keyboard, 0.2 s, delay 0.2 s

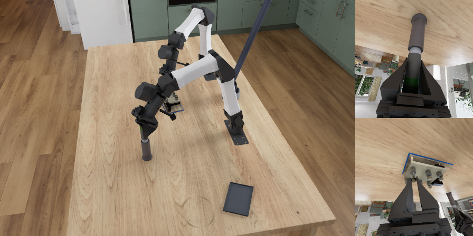R -69 986 1621, -25 91 -32, 77 -2 -64, 13. L -173 929 1127, -57 79 -22, 36 0 -93, 32. Camera 1064, -2 60 80, 100 4 0

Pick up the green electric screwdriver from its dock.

R> f4 x3 L> x5
